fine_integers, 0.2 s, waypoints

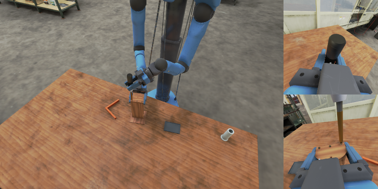R 549 -3 953, 91 27 -30, 28 -96 -1, 86. L 574 -42 1113, 68 -62 -40, -67 -74 1, 35. Base. Camera 1073 289 1724, -59 -29 -76, -43 90 -1
54890,-261,95328,-23832,-3290,-17379,8644,57441,-4246,111267,21872,-8299,14236,3487,0,0,0

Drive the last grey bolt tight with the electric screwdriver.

54887,-288,95285,-23811,-3218,-17362,7639,57612,-4280,111113,21914,-8293,14209,0,0,3,-1
